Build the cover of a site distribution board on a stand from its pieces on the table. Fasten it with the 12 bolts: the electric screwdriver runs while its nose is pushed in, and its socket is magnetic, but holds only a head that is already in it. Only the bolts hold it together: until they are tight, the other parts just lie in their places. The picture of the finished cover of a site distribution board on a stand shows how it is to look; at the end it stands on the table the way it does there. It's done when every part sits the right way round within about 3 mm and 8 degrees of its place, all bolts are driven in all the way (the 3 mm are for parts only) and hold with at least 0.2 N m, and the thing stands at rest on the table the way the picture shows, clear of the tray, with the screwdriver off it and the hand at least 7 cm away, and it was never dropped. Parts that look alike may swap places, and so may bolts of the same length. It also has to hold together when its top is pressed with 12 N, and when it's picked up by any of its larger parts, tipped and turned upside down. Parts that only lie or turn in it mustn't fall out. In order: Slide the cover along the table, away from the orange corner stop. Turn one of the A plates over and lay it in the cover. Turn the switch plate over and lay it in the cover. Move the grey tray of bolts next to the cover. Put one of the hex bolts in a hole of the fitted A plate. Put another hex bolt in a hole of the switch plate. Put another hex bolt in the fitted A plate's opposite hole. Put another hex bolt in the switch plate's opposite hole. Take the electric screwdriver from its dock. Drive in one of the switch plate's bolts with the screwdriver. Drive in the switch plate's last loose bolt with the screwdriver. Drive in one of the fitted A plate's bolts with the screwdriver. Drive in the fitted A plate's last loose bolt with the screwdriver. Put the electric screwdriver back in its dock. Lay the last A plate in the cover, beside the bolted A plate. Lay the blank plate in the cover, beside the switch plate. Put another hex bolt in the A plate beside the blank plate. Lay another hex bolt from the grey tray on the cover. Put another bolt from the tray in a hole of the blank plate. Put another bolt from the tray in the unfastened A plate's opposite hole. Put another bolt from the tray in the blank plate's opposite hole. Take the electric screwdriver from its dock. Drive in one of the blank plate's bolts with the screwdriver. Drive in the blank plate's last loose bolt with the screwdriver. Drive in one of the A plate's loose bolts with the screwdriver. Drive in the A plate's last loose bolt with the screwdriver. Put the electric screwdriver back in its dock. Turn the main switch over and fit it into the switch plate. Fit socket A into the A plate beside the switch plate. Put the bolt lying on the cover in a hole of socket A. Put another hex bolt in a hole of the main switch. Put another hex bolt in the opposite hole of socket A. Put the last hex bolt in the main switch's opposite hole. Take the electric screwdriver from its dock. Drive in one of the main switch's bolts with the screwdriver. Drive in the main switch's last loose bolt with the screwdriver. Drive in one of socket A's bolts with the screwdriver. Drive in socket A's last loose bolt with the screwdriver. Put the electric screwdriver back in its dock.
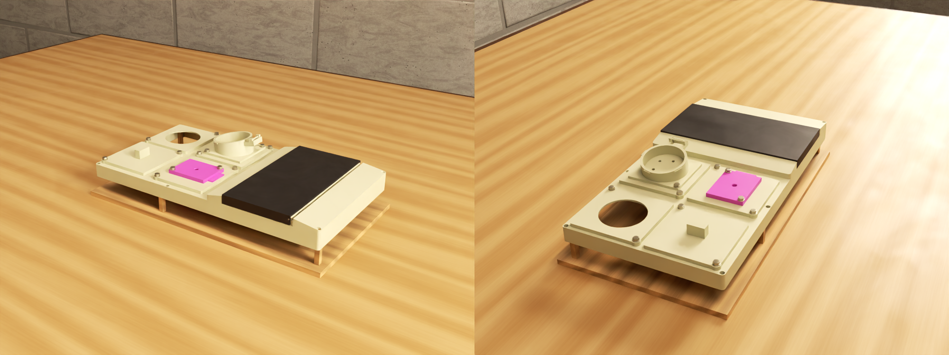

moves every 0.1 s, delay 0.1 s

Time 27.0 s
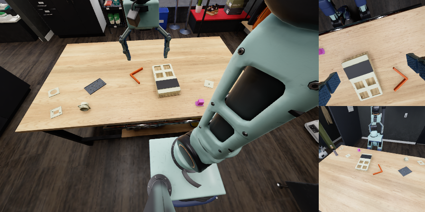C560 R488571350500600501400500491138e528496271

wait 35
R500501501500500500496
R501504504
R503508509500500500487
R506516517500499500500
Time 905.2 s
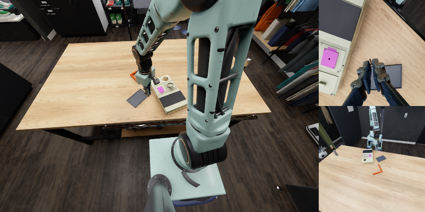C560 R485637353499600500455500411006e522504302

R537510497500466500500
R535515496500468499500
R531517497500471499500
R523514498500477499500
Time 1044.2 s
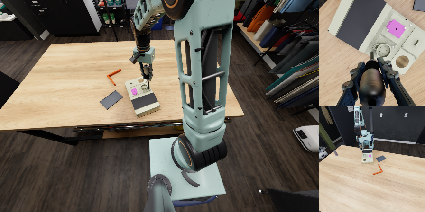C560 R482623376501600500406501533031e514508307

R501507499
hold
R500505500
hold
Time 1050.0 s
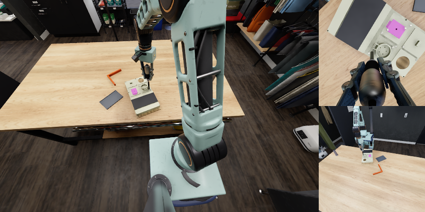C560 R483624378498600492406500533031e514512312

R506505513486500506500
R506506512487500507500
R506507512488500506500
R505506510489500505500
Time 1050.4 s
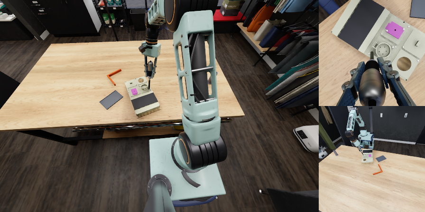C560 R485626384488595471406498533031e517523327

R503503506494500503500
R502498502
R501494501
R501491502
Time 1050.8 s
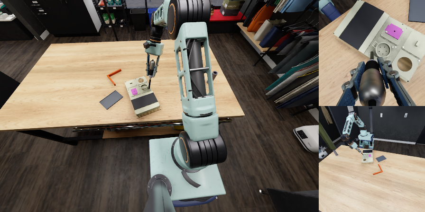C560 R487627387483590461406497534031e519532334

R500491502501500499500
R497488500502500499500
R491480497504500498500
R484474495508500497500
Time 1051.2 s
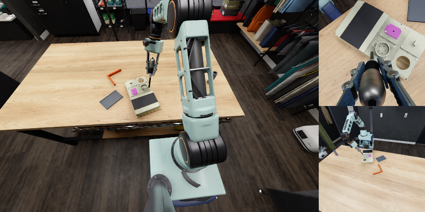C560 R487624388484591462406497534031e519530333

R476476493512499495500
R470484491515500493500
R467497490516500492500
R469507489516500492500
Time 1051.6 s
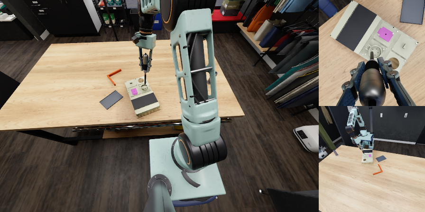C560 R479614385490596476406498533031e513519321

R474515492513500494500
R481517495509500496500
R491512498505500498500
R498506499
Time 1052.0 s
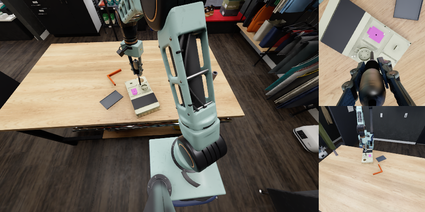C560 R466620381501600498406502533031e506514312

hold
hold
hold
hold
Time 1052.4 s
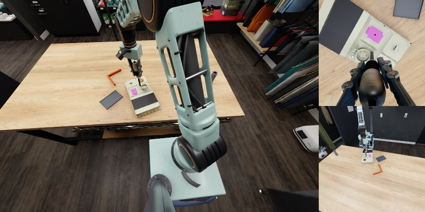C560 R465621381501600500406501533031e505514312

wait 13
R499501499
R498502498
R498502498
R499502499
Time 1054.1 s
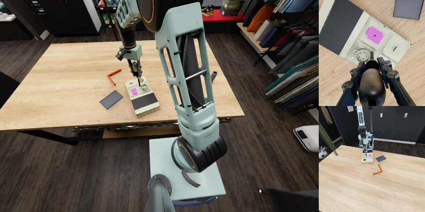C560 R465622381501600500406501533031e505514312

R500502499
R500502500
R500503500
hold
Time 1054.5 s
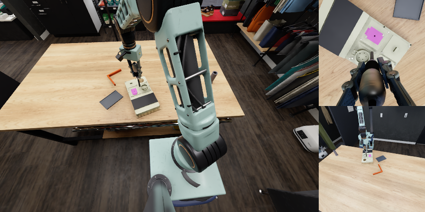C560 R464623381501600500406501533031e504515312

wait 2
R501502500
R501502501
R501502502
R501502502
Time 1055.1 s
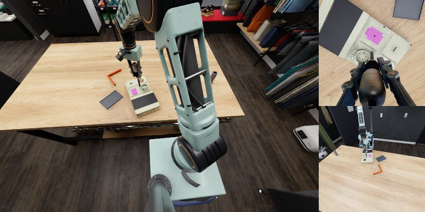C560 R464623381501600500406501533031e504515312

hold
R501502501
R501502501
hold
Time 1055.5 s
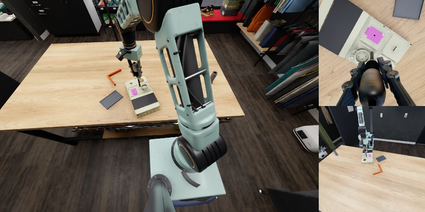C560 R465623381501600500406501533031e504515312

hold
hold
R500502499
hold
hold
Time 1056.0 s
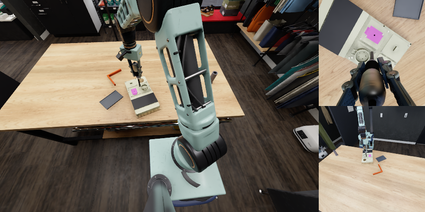C560 R465623381501600500406501533031e505515312

R500502500500500500500
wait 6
R501504500
R501505500
R500505500
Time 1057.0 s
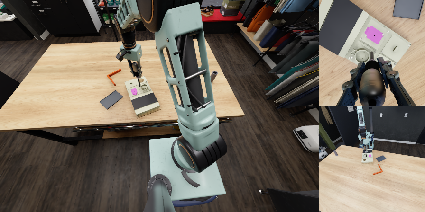C560 R465623381501600500406501533031e504515312

R500505500
hold
R501505499
R501505499
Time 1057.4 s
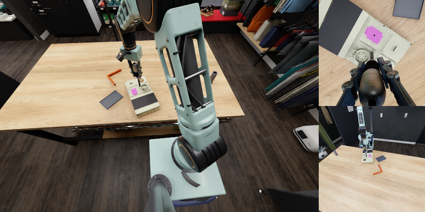C560 R465624381501600501406501533031e504515312

hold
R501505500
R501506500
hold
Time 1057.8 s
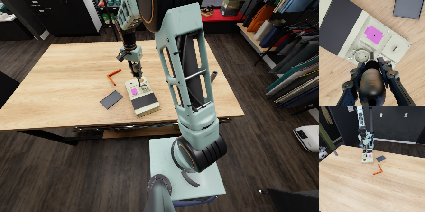C560 R465624381501600501406500533031e504515312

R500506500
hold
hold
R500506499
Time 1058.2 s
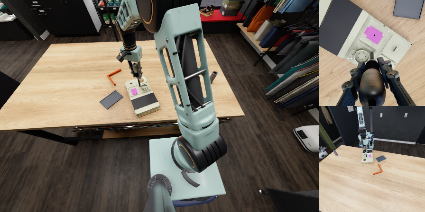C560 R464624381501600501406501533031e504515313

hold
hold
R501506499
R501506500
